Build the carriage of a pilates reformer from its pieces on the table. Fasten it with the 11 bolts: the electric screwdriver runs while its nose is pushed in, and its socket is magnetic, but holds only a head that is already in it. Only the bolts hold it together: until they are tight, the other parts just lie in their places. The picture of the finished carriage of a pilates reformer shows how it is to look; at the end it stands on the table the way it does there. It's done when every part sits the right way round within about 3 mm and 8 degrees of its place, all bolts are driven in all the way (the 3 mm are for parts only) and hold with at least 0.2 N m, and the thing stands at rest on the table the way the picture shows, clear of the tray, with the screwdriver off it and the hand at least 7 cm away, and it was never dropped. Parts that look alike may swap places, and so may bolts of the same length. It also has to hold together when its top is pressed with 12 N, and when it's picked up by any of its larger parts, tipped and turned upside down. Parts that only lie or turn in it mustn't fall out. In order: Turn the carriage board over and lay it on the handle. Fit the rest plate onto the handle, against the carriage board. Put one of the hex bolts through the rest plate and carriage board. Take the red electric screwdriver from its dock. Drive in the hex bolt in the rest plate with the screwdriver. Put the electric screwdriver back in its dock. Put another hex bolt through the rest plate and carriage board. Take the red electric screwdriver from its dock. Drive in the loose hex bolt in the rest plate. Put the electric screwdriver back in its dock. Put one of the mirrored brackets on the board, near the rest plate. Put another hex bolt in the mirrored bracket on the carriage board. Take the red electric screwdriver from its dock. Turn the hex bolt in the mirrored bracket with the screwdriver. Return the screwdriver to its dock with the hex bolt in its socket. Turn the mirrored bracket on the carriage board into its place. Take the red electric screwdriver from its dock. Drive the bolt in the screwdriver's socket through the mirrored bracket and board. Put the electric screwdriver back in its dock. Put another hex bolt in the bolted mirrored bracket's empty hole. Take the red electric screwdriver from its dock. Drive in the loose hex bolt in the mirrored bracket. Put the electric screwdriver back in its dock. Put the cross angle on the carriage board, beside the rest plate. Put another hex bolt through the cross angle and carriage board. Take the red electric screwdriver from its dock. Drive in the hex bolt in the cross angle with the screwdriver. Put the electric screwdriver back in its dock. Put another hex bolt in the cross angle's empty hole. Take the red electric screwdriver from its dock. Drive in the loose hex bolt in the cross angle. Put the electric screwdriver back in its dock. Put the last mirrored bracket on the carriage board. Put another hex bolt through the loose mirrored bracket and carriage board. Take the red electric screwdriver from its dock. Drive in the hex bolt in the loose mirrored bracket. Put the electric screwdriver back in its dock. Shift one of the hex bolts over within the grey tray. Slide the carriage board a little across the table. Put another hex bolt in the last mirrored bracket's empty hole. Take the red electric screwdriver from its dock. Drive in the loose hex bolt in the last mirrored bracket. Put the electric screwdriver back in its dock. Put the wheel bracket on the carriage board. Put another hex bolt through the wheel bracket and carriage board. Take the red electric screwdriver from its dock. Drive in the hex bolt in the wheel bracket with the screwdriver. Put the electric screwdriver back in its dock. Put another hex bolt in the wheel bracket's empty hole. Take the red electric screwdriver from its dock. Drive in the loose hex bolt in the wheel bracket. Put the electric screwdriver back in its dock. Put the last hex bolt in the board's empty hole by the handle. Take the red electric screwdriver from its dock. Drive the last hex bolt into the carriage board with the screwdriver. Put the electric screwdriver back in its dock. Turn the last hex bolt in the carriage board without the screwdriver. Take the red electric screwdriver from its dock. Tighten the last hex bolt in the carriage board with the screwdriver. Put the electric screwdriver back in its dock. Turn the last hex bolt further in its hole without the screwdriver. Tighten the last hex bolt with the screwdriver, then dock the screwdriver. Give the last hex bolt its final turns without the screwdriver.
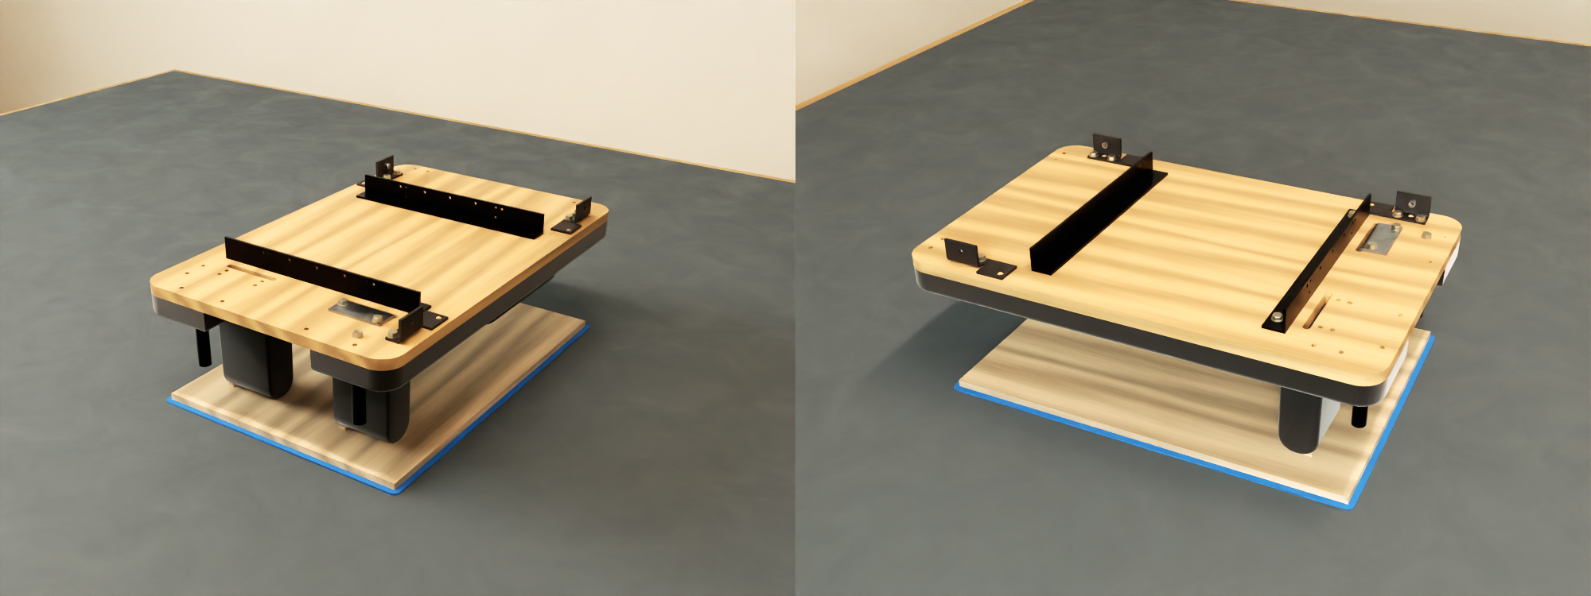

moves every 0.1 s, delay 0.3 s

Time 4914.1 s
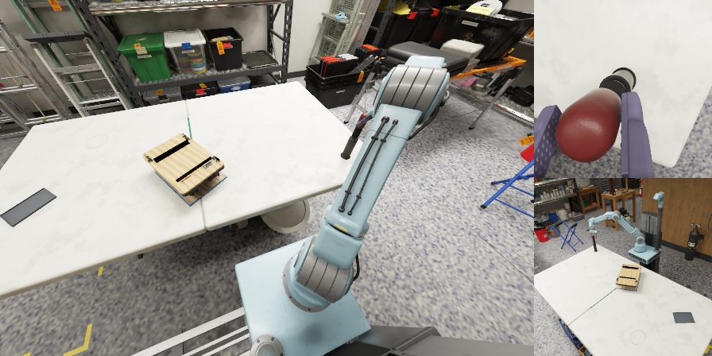C552 R602606411464588531564499576047e571542334

R499482501
R500477499
R501474499
R501474500
R500477501
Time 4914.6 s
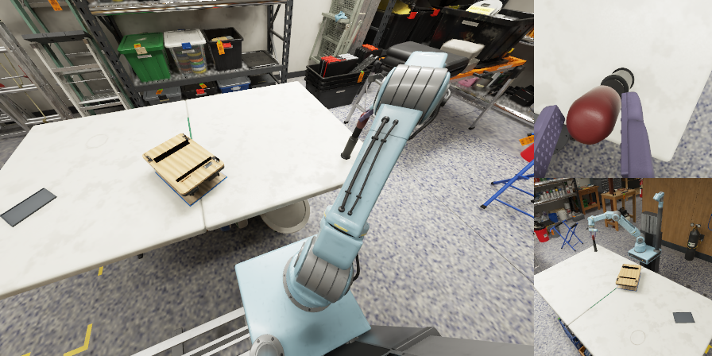C552 R603599412464588531564499576047e571541334

R498482500500499500463
R490488497502493497500
R481492494505486494500
R472498491507479491500
R467505490508474489500
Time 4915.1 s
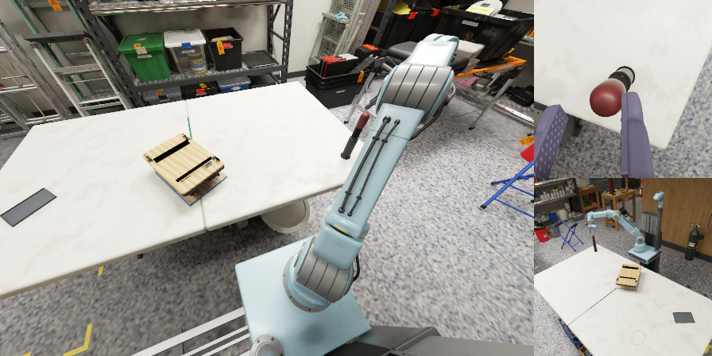C552 R602587411464588531563498578037e570540332

R463508490508471488500
R463508490508470488500
R463509490508470489500
R463510490507470489500
R463510489507469489500
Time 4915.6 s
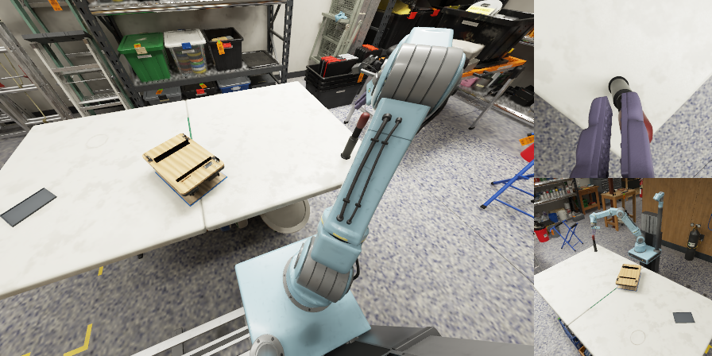C552 R585588407468591528520478595009e561531324

R464508488507470490500
R463507488507470490500
R463506489507469490500
R464506491506469490500
R465507491506469490500
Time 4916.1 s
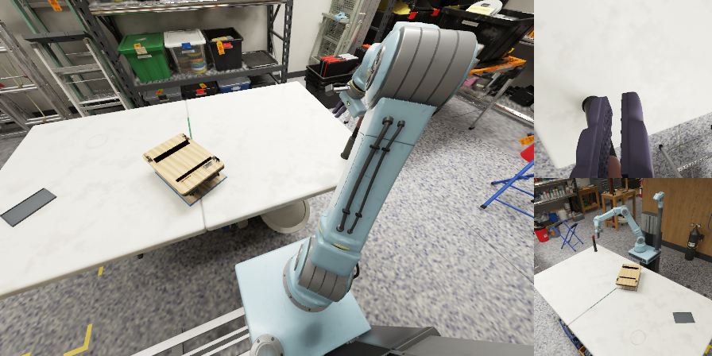C552 R565593401472593524460466585009e553525316

R464509490505469490500
R464510489505469491500
R463511490505469492500
R463510490505469492500
R464509489505469492500
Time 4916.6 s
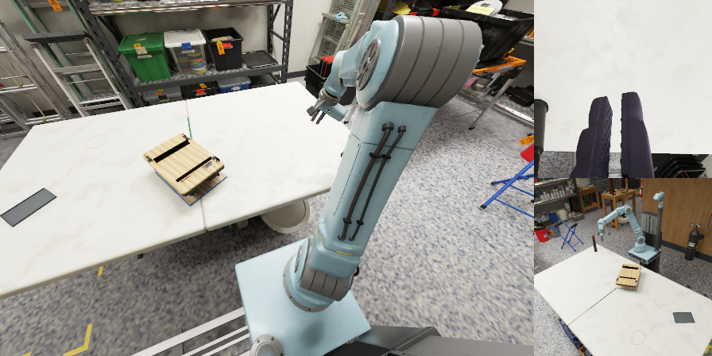C552 R545597395478596519414471542009e546521310

R465509489504469492500
R463510489503468492500
R461511490503467492500
R462510489503468493500
R463509488503468493500e495501503
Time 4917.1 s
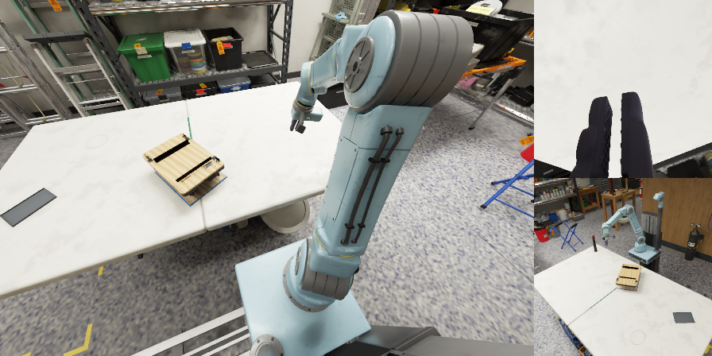C552 R525603390482597516403485483009e541520308

R463509488503468494500
R464509489502468494500
R463509489502468494500
R462509488502467494500
R464508489501468495500
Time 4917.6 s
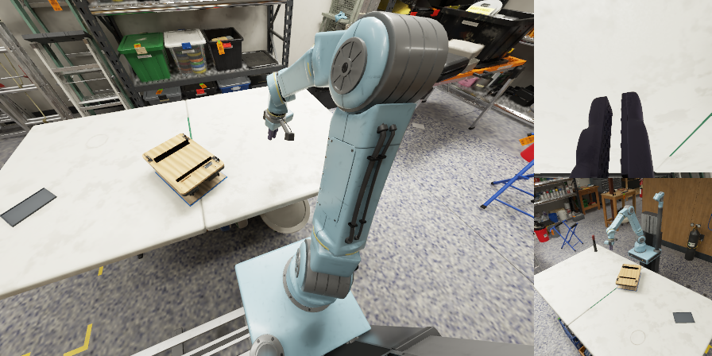C552 R504608384487599511430499429009e537520310

R464506490501468495500
R463507490500467495500
R462507489500467496500
R464508490500467496500
R466508491500467496500
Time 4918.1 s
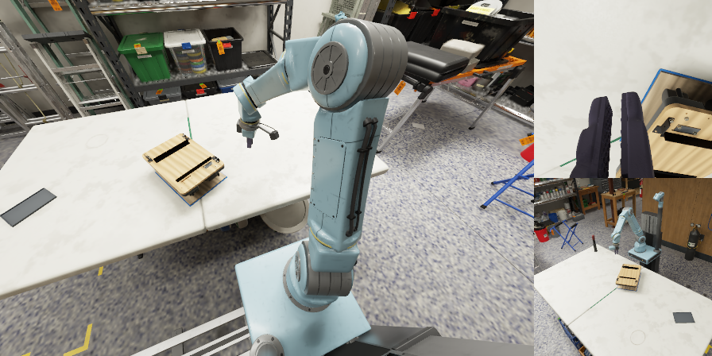C552 R484613378492599508486506401009e531523316

R465509492499467496500
R466509492499469497500
R467509491499470498500
R472509492499475498500
R479512494499482498500
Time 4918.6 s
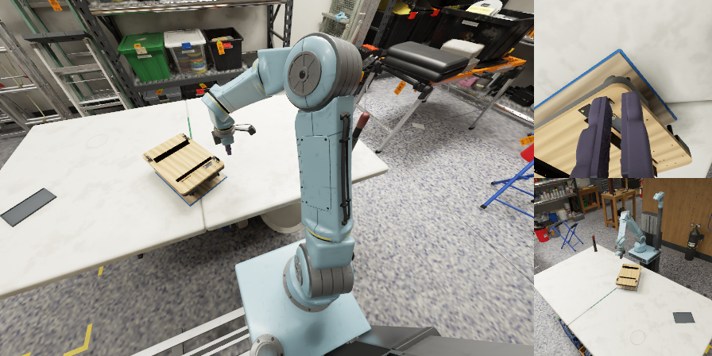C552 R464617373497600503548504412009e524529326

R487516497499490499500
R495515498499495500500
R499510499
R500506499
R499504499
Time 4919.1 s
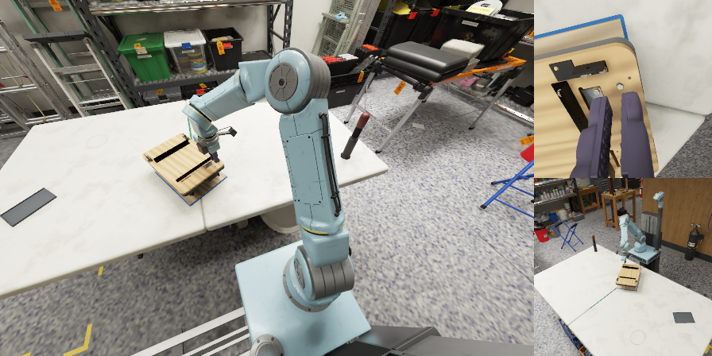C552 R453624370500600500575500434009e516536334

hold
hold
hold
hold
hold
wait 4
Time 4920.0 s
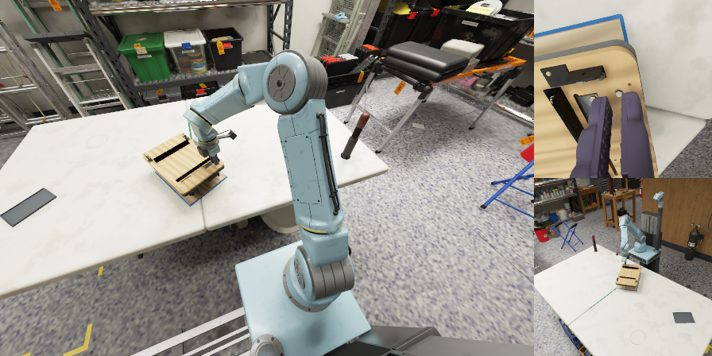C552 R452626370500600500576500435009e515537335

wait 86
R500501499500502500500
R500503499500505500500
R500503499500506500500
R500503499500506500500
R499502498501505500500
R499502499501504500500
R500502499500503500500
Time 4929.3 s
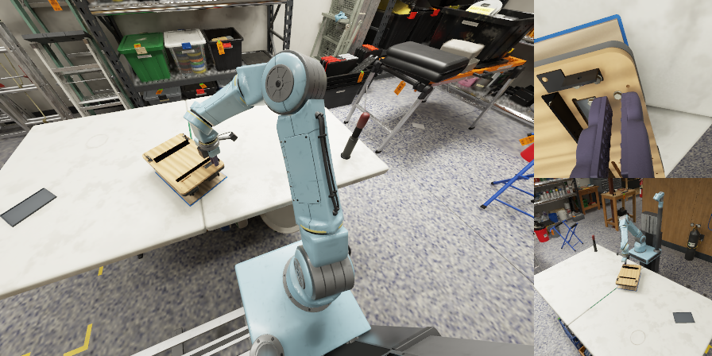C552 R452628369500600500571500429009e515537335

R500501500499502500500
R500500500500501500500
hold
hold
hold
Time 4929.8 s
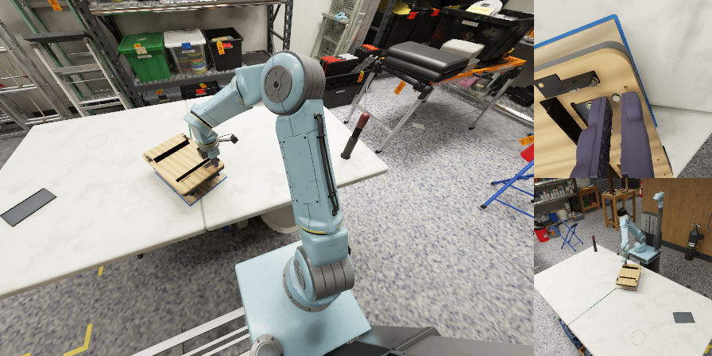C552 R452628369499600500566501425009e514537334

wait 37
R499501501
hold
hold
hold
hold
hold
hold
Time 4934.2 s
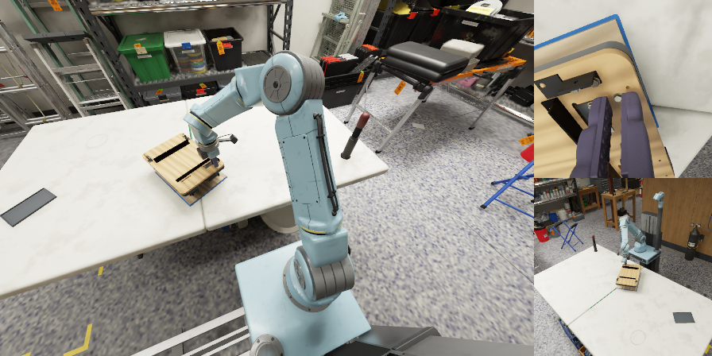C552 R452629369499600501566501425009e514537335

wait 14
R500502500e502503503
R500504500
R500504500
hold
hold
hold
hold
hold
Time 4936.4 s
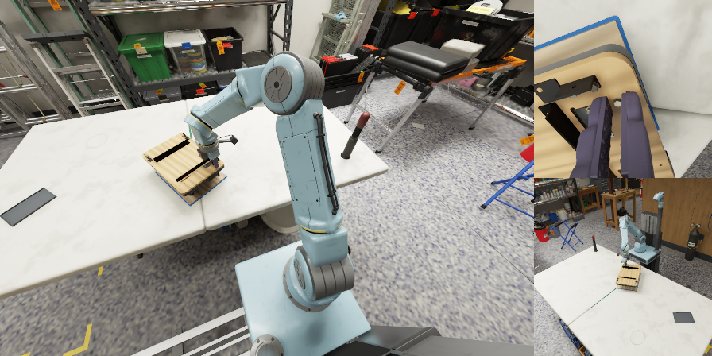C552 R452630369499600501566501425009e514538336

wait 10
R500500501
R499500501
R499500501
hold
hold
R499500501500501500492
hold
R499500500500500500500
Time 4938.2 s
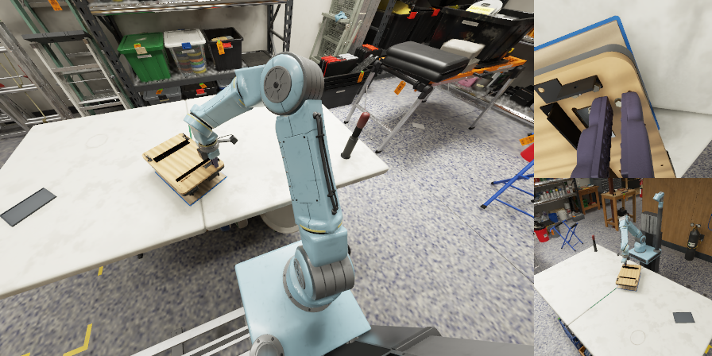C552 R452629370500600501566501425009e514538336

hold
hold
hold
hold
hold
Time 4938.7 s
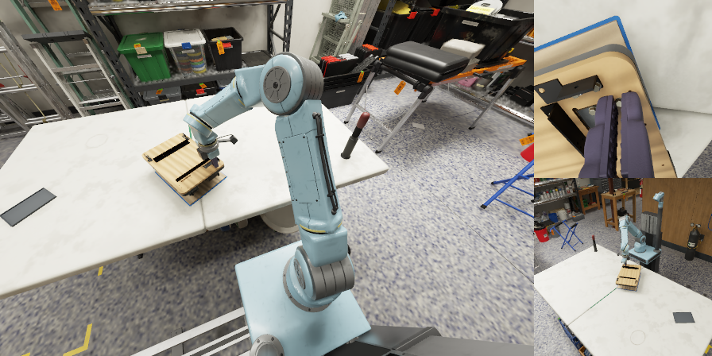C552 R452629370500600500566500425005e513538336

hold
hold
hold
hold
hold
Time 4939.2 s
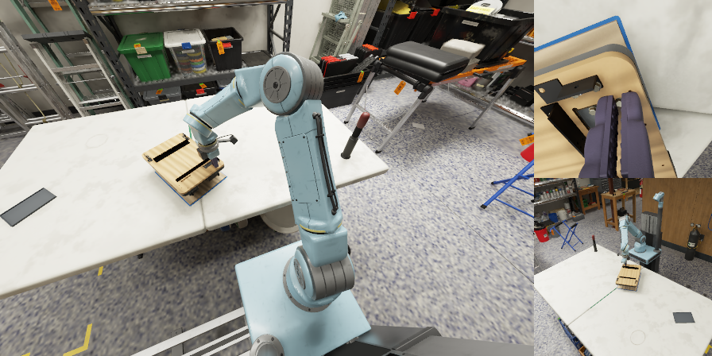C552 R452629370500600501566500425005e513538336

hold
hold
hold
hold
hold
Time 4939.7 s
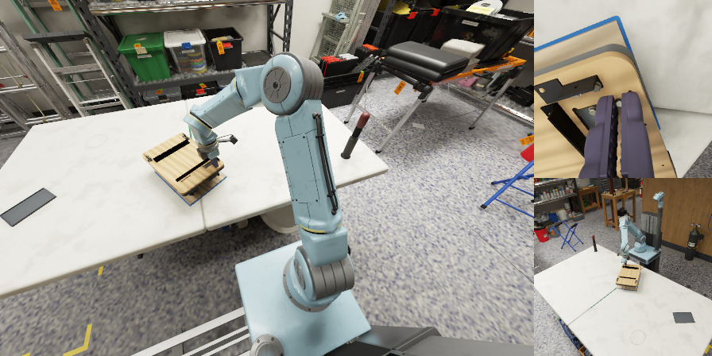C552 R452629370500600501566500425005e513538336

hold
hold
hold
hold
hold
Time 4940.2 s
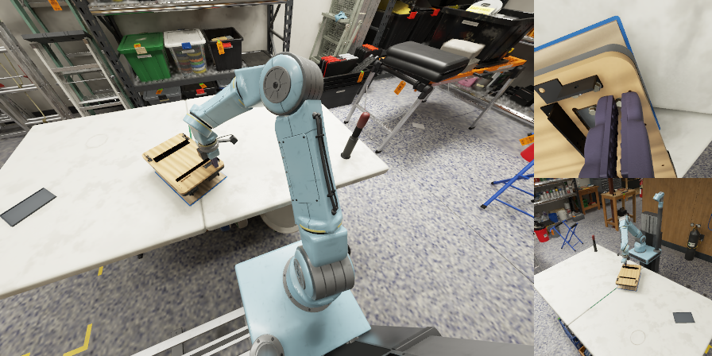C552 R452629370500600501566500425005e513538336

hold
hold
hold
hold
hold
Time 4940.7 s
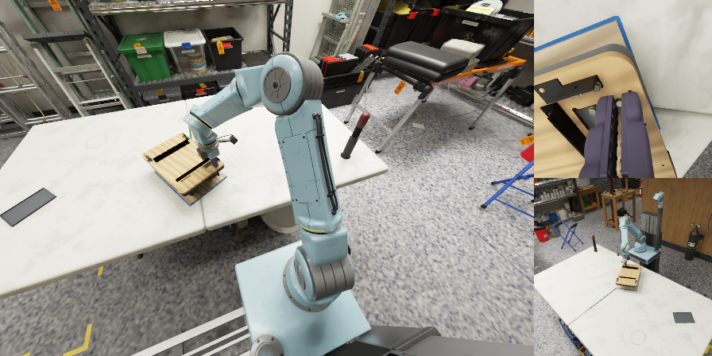C552 R452629370500600500566500425005e513538336

hold
hold
hold
R500500500500505500500
R500500500500513500500
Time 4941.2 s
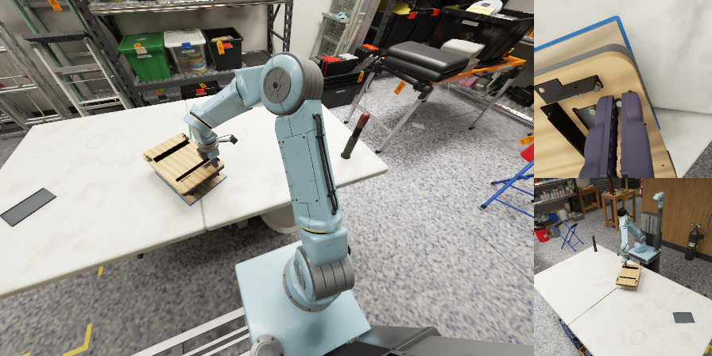C552 R452629370500600500566500425005e513538336

R500500500500518500500
R500500500500518500500
R500500501500512500500
R500500501500505500500
hold
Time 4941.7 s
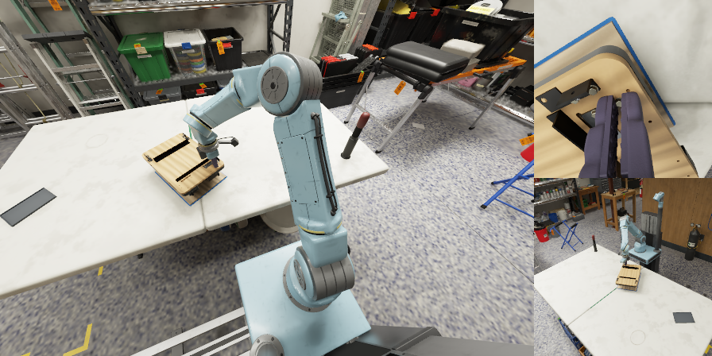C552 R452629369500600500549500413005e513537335

hold
hold
hold
hold
hold
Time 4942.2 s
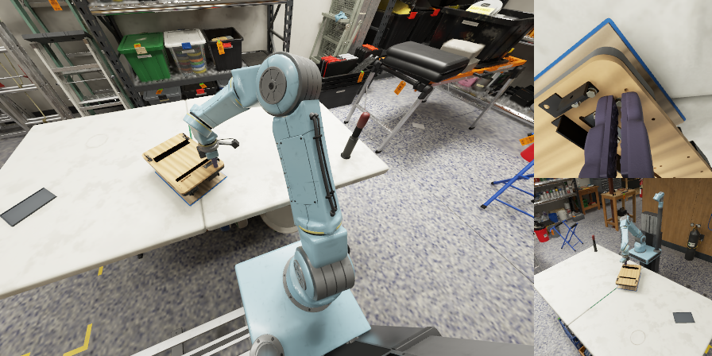C552 R452629369500600500542500409005e512537334

hold
hold
hold
hold
hold
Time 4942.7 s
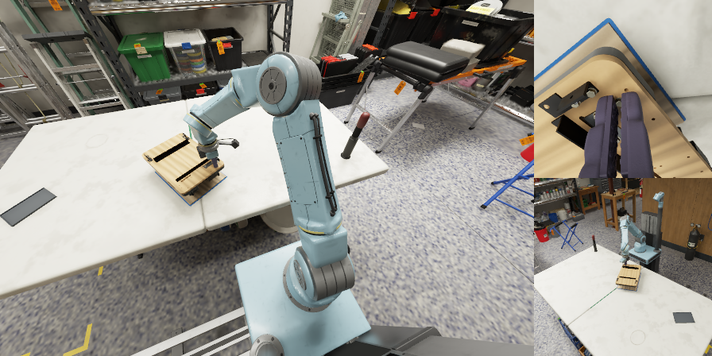C552 R452629369500600500542500409005e512537334

hold
hold
hold
hold
hold
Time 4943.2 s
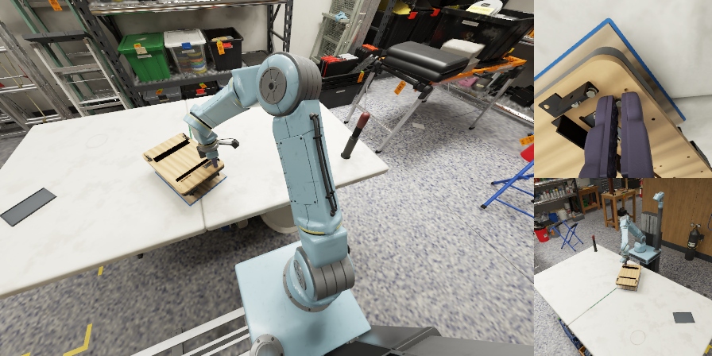C552 R452629369500600500542500409005e512537334

hold
hold
hold
hold
hold
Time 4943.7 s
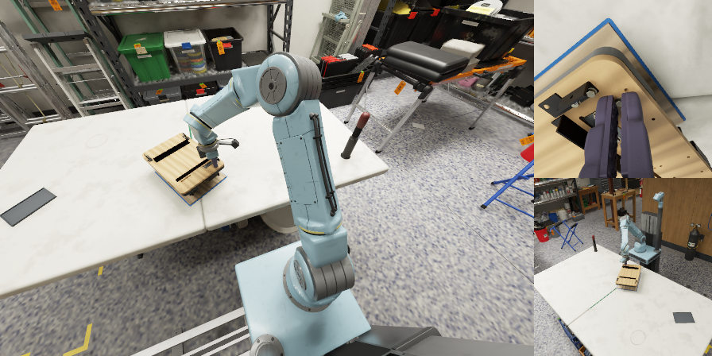C552 R452629369500600500542500409005e512537334

hold
hold
hold
hold
hold
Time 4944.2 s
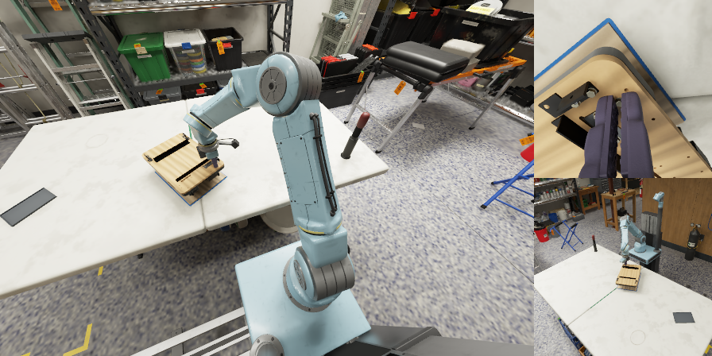C552 R452629369500600500542500409005e512537334

hold
hold
hold
hold
hold
